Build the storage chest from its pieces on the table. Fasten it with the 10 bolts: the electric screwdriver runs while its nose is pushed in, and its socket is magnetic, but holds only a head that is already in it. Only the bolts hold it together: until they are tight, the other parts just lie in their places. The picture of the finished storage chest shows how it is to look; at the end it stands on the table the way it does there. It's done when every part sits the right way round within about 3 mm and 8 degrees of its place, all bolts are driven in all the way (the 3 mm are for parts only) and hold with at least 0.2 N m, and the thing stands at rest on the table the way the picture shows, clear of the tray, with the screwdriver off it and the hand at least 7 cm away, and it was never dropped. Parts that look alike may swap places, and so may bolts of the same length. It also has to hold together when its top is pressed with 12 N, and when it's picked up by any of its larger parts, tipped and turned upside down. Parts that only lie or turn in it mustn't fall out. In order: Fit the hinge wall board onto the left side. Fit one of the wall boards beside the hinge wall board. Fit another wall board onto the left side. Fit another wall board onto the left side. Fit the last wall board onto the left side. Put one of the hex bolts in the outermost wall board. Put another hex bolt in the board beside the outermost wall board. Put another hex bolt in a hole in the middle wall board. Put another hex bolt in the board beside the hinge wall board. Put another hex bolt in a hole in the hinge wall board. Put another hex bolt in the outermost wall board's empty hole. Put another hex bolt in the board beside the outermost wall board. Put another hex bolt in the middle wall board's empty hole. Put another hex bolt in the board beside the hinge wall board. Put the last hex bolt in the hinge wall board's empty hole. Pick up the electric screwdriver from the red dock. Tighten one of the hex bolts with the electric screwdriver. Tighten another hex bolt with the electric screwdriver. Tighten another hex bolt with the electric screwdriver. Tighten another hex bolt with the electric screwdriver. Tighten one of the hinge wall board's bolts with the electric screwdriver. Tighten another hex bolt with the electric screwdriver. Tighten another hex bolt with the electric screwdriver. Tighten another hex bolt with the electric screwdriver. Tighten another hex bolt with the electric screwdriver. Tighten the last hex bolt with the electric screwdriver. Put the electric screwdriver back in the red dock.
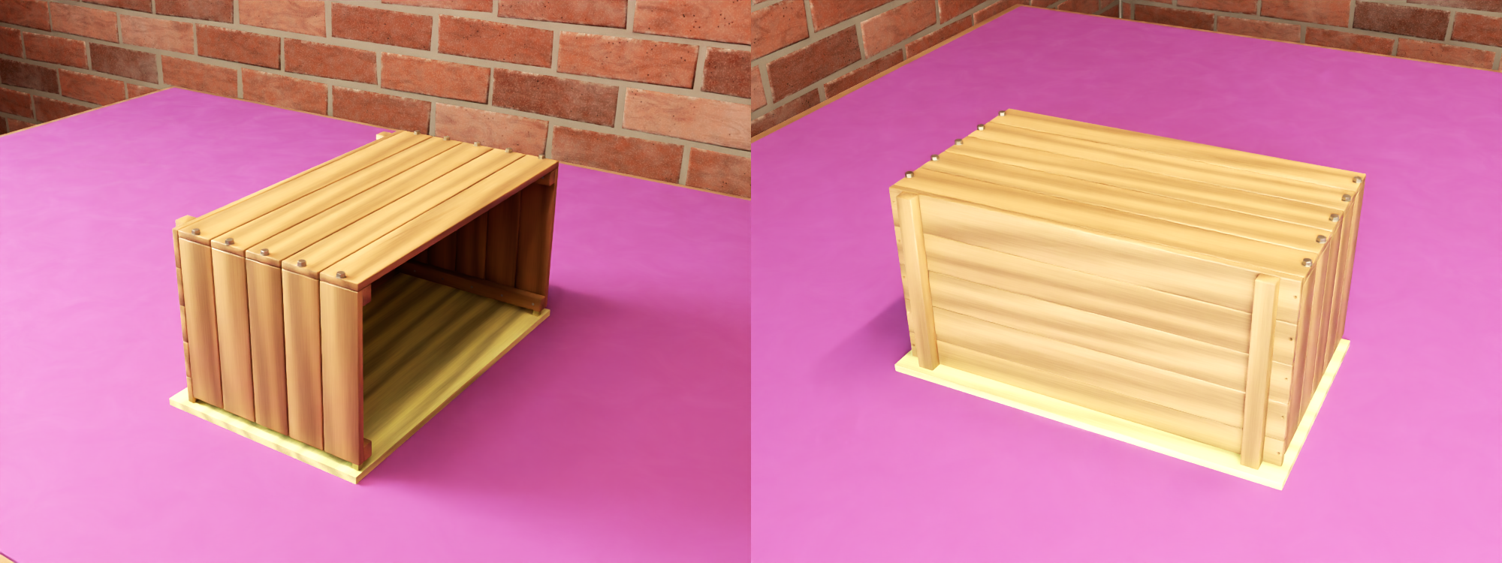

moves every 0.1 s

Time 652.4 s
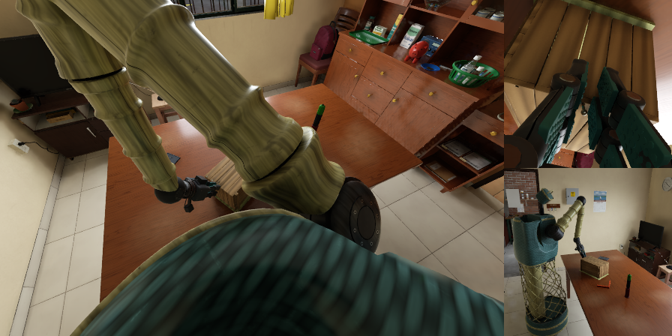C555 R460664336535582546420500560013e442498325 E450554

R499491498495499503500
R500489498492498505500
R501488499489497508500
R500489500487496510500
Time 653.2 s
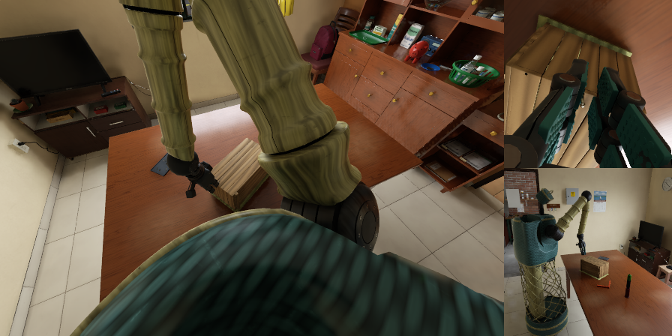C555 R460656336512598518415501552013e476483345 E450554

R503493504485496509500
R503493505485496509500
R503493505484496509500
R503495506485496508500e573518544
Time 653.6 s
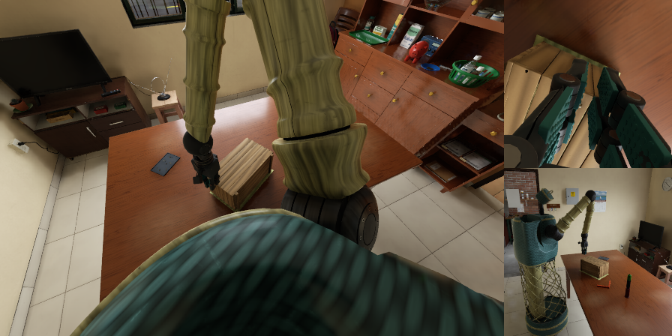C555 R461653338498600496412500547013e502483361 E450554

R504497506487497507500e572527543
R503498504489497506500e570533540
R501498504489497506500e570539536
R502498505488496505500e568543531
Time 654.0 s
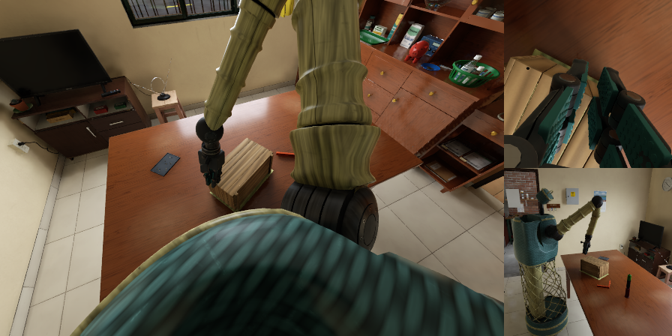C555 R462652340489597478410500543013e532497378 E450554

R503499505487496505500e565547526
R503500506485496507500e563551523
R503500505484496507500e558553519
R503501504484496507500e550554515
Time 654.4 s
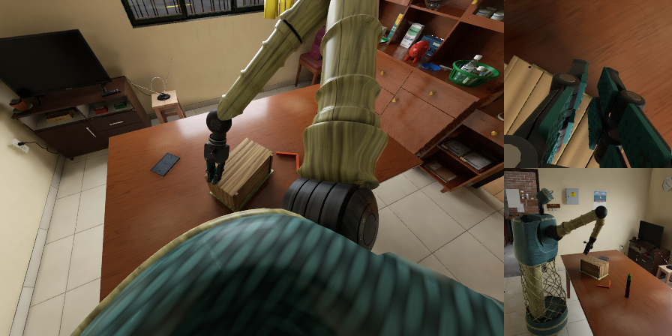C555 R463651343483588457407500537013e558518388 E450554

R502503504484496506500
R501505504485496506500
R502507503487497505500
R501507502490498503500
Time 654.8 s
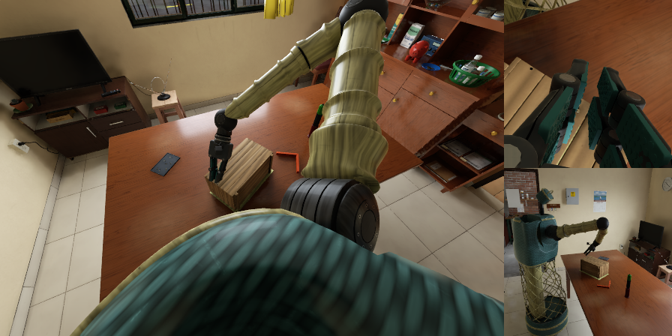C555 R464653344479577439405500533013e573539392 E450554

R499506501494499502500
R499506499
R500505498
R501502499500500500500
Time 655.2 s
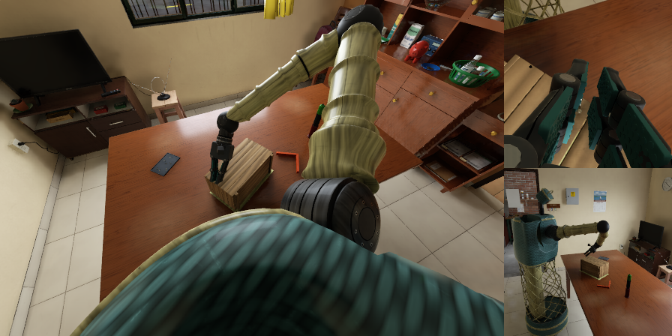C555 R465656345478571433405500531013e574544393 E450554

hold
hold
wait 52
R499500499
R499501498
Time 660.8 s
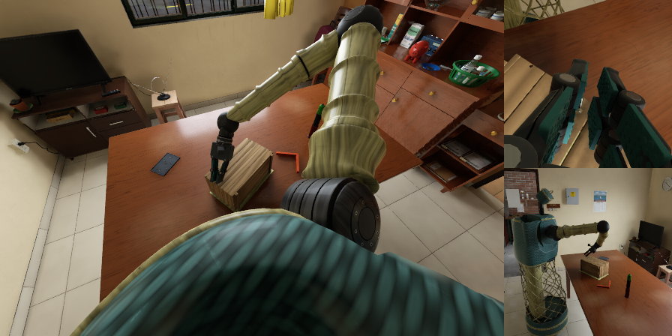C555 R465656345478571433405500531013e574544393 E450554

R500503497
R500504496
R500505497
R499504499
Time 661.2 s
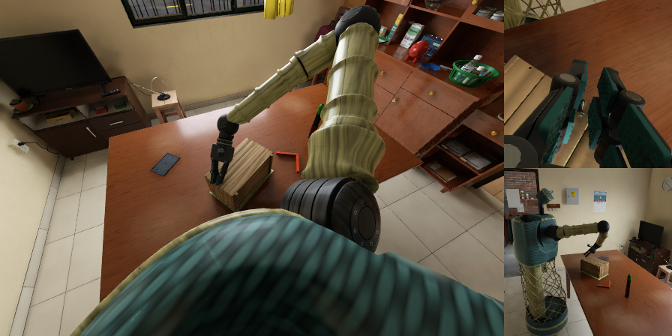C555 R465658344478571433405500531013e573545394 E450554

R499503500
hold
R500501499
hold
